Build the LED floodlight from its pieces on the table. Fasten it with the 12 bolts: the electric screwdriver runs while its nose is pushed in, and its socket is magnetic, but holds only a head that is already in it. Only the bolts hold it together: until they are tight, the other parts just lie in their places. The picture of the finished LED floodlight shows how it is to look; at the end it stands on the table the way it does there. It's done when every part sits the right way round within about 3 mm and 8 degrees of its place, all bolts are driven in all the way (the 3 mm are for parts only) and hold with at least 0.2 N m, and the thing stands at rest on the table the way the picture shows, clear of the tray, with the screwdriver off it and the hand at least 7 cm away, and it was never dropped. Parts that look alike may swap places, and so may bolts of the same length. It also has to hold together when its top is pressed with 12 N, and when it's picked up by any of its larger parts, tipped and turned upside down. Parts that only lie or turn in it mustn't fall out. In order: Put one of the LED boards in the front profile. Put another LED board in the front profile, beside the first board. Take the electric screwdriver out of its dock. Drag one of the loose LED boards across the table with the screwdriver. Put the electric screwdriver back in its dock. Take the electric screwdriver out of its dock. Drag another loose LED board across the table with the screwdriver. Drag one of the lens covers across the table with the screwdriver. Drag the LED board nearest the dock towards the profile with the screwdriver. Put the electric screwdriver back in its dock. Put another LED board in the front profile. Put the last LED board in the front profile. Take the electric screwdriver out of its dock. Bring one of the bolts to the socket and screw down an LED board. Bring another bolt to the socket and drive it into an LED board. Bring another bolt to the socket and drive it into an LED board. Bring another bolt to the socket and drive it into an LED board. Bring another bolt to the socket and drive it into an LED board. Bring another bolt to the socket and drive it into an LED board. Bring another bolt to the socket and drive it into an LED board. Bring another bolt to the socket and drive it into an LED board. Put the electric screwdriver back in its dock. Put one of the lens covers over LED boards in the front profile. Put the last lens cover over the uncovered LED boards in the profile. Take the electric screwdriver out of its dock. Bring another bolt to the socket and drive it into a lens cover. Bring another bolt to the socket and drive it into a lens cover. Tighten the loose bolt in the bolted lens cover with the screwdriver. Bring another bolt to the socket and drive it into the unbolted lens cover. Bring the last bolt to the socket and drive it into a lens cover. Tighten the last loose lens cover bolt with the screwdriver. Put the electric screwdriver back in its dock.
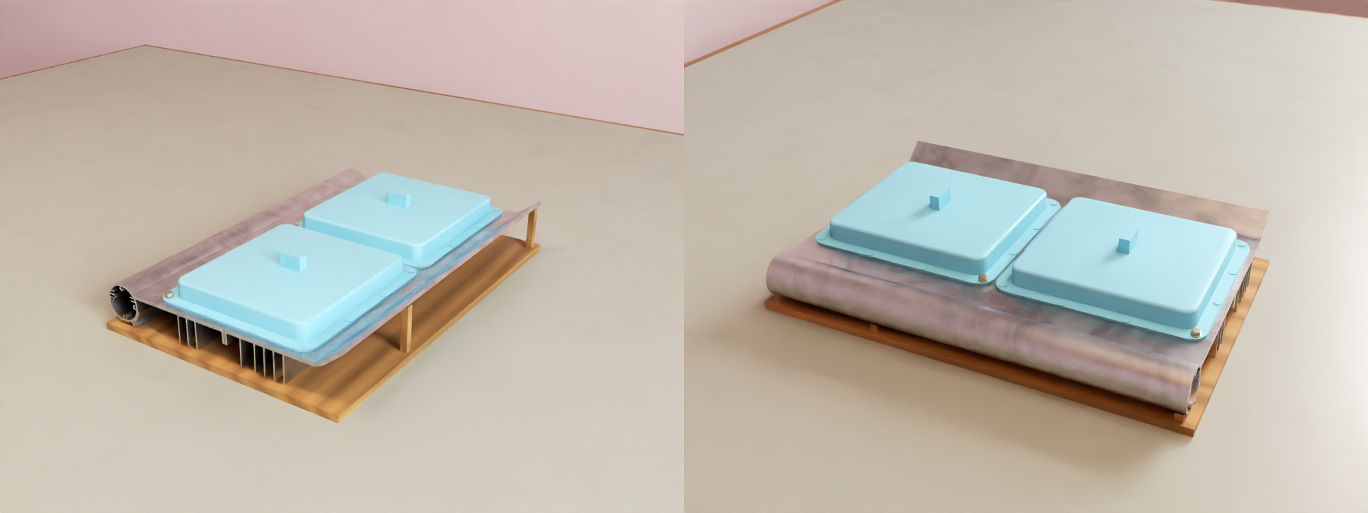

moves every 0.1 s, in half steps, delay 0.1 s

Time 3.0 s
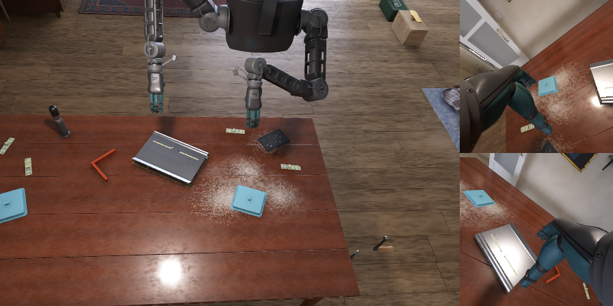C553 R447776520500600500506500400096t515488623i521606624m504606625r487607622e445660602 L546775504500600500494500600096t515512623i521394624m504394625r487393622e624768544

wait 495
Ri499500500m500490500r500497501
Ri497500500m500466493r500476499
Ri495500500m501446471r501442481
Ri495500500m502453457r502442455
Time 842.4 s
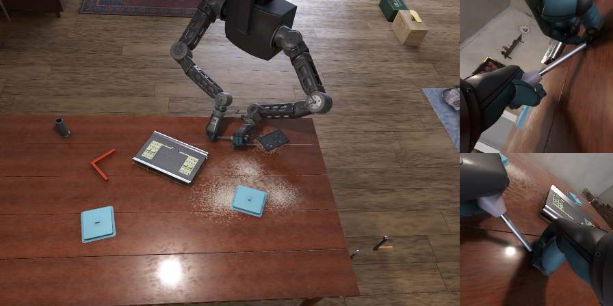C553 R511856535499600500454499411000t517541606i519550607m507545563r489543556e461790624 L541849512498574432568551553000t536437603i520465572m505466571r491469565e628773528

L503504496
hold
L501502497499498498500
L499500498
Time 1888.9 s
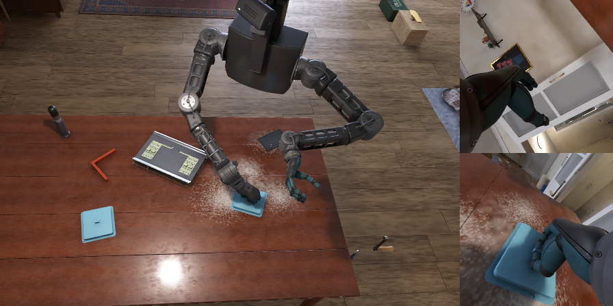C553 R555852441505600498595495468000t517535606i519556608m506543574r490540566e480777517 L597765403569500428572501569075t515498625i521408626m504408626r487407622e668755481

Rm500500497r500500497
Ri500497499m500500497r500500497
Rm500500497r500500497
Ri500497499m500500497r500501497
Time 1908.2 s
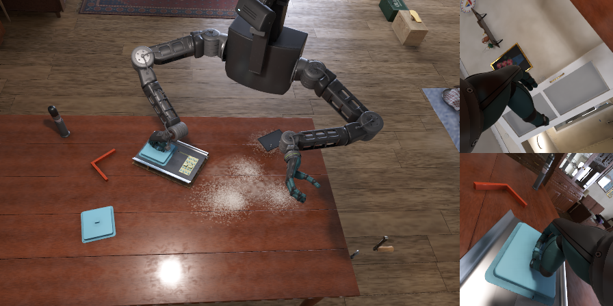C553 R441843502496600501411496545000t518536606i519555608m507545564r490542557e426749554 L597765403569500428572501569075t515498625i521408626m504408626r487407622e668756481

R495502496
R495502496
R497500495
R497500495t500503499
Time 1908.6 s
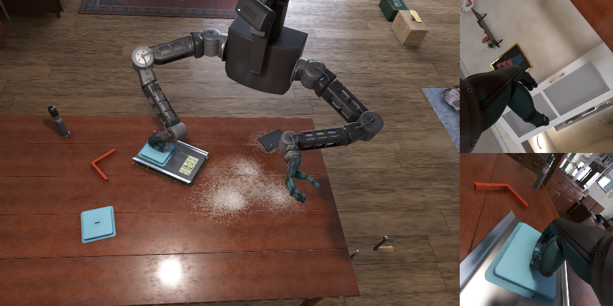C553 R440843501496600501411496545000t518536606i519554607m507545564r490542557e426749554 L597765403569501428572501569075t515498625i521408626m504408626r487407622e668756481

R495500496
R495500498t500503499
R494502501i500497499
R494502501
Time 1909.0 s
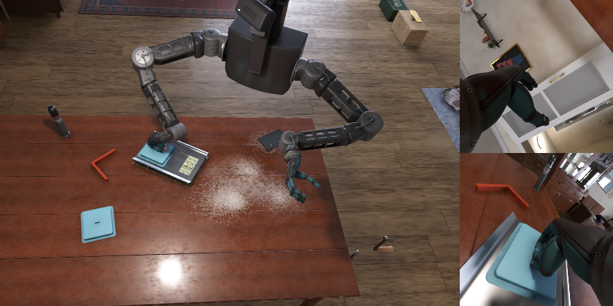C553 R439843500496600501411496545000t518536606i519553607m507545564r490542557e426749554 L597765403569500428572501569075t515498625i521408626m504408626r487407622e668756481

hold
Rt500504499
hold
hold
Rt500504498i500497498
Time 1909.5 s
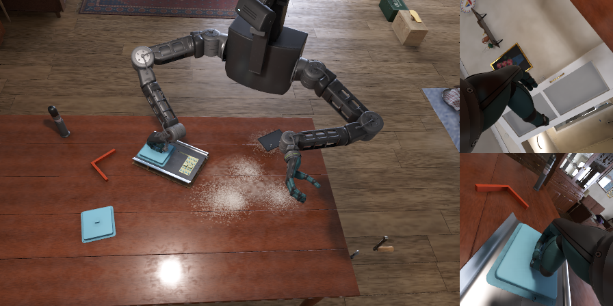C553 R439843501496600501411496545000t518537606i519552607m507545564r490542557e426749554 L597765403569501428572501569075t515498625i521408626m504408626r487407622e668756481

hold
hold
Ri501497499
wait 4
Ri500496498
hold
hold
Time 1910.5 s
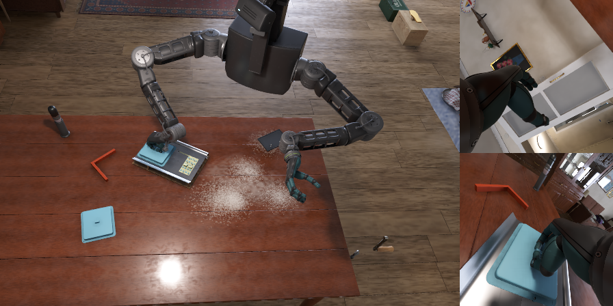C553 R439843500495600501411495545000t517537606i519552608m507545564r490542557e426749554 L597765403569500428572501569075t515498625i521408626m504408626r487407622e668756481

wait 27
R496500497
R495500496
hold
hold
hold
hold
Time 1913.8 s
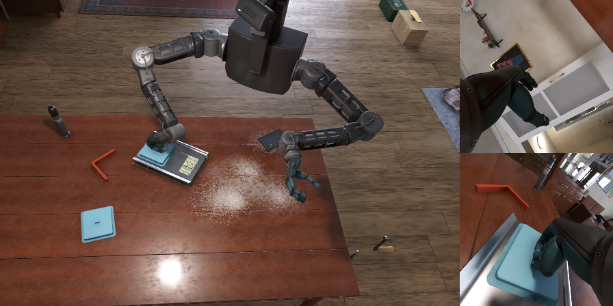C553 R438843500496600501411496545000t517537606i520552607m507545564r490542557e426749554 L597765403569500428572501569075t515498625i521408626m504408626r487407622e668756481

hold
hold
hold
hold
hold
hold
hold
hold
hold
hold
hold
hold
hold
hold
hold
hold
hold
hold
hold
hold
hold
hold
hold
hold
hold
hold
hold
hold
hold
Rt502504498
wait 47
Ri501497498
hold
hold
hold
hold
hold
hold
Rt501503499i500498499
Rt500501500i500499500
Rt500499500i500501500
Rt500496501i500504500
Rt501494501i500507500
Rt501492500i499510500m500499505r500499504
R500502500t501492500m500499507r500498506
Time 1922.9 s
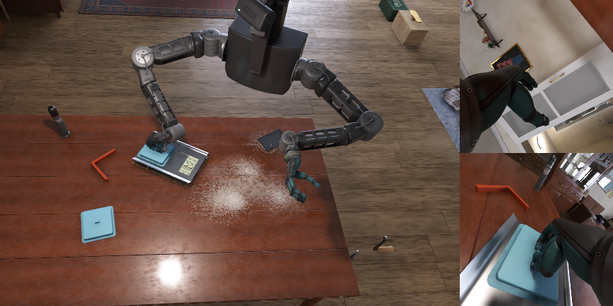C553 R438843500496600501411496545004t517532606i520557607m507545564r490542557e426749554 L597765403569501428572501569075t515498625i521408626m504408626r487407622e668756481

Rt501495500i499504500m500499507r500498506
R500496500i499501500m500500505r500499504
R502478504t500499501r500500503
R501458511t500503501
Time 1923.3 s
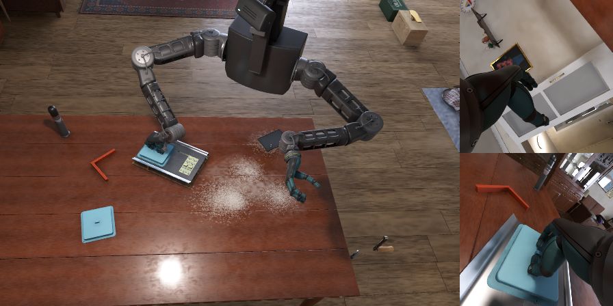C553 R438843500496600501411496545012t518526606i518563607m507543572r490540564e426749555 L597765403569501428572501569075t515498625i521408626m504408626r487407622e668756481

R497450529t500504500
R496450543t500504500
R498456547e483476548
R498464538
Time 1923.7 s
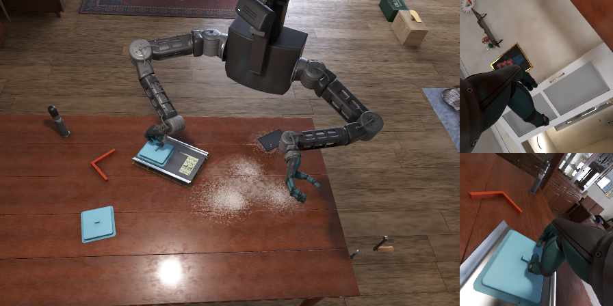C553 R438832507496600501411496545008t518530607i518563607m507543573r490540566e422743565 L597765403569501427573501569075t515498625i521408626m504408626r487407622e668756481

R500480521
hold
hold
hold
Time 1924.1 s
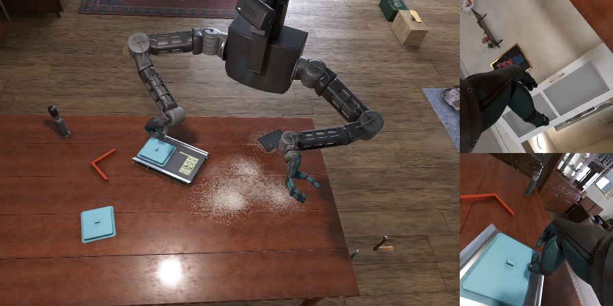C553 R438828511496600501411496545008t518531607i518563607m507543573r490540566e421742568 L597765403569501428572501569075t515498625i521408626m504408626r487407622e668755481

hold
hold
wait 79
R499506494
R502518483501498502500
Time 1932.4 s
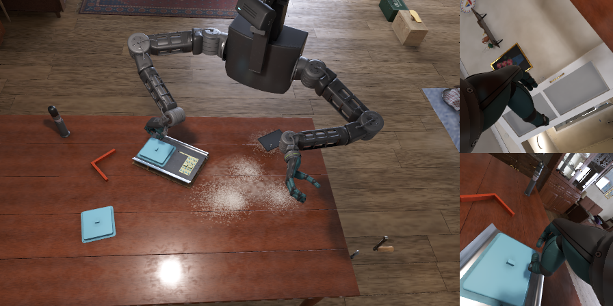C553 R438828511496600501411496545008t518531607i518563607m507543573r490540566e421742568 L597765403569500428572501569075t515498625i521408626m504408626r487407622e668755481

R506530474
R509536470
R507538471502498499500
R505536475
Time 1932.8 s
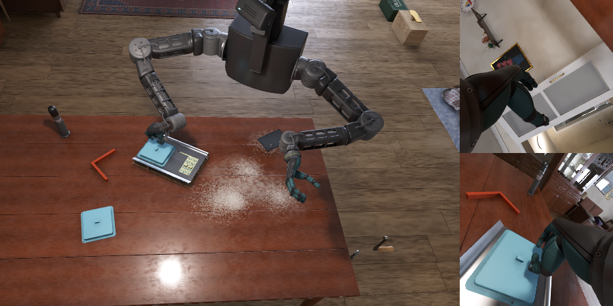C553 R439835505495600502411495544008t518531607i518563607m507543573r490540566e424746559 L597765403569500428572501569075t515498625i521408626m504408626r487407622e668755481

R504532482
R503524489
R502518495
R499518498
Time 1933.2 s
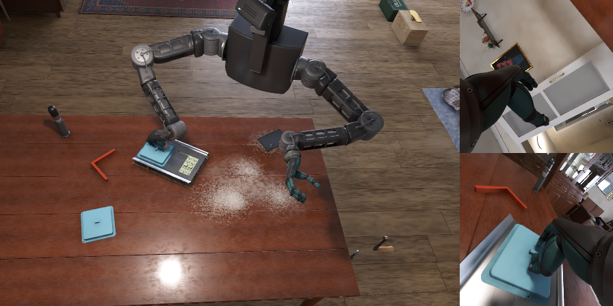C553 R440841501495600502410495544008t518531607i518563607m507543573r490540566e426749555 L597765403569500428572501569075t515498625i521408626m504408626r487407622e668755481

R500514500
R500506500
hold
Rt500503500i500496500
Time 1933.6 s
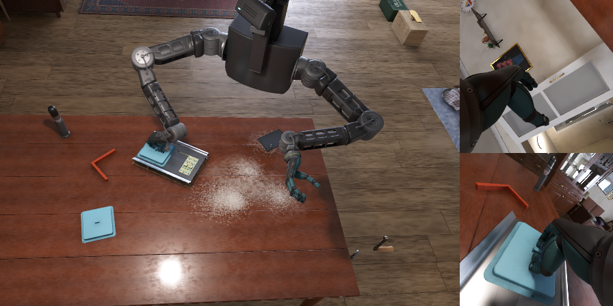C553 R440843501495600502410495544007t517531606i518563607m507543573r490540566e426749555 L597765403569500428572501569075t515498625i521408626m504408626r487407622e668755481

hold
Ri500495500
Rt500502500i500495500m499500501
Rt500502501
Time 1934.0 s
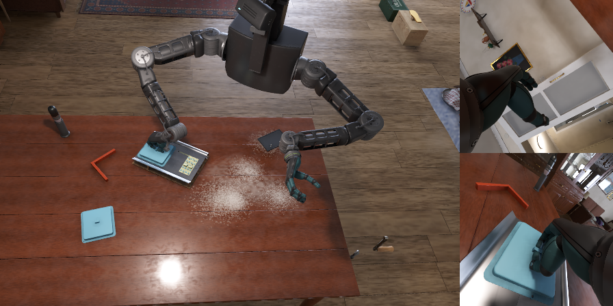C553 R440843501495600502410495544002t517534606i518558608m507543574r490540566e426750555 L597765403569500428572501569075t515498625i521408626m504408626r487407622e668755481

Rt500501501i500495501
Rt500497500
Rt500499499i500499499
Rt501503498i501499498m500500498r500500498
Ri501498498m500500497r500500497
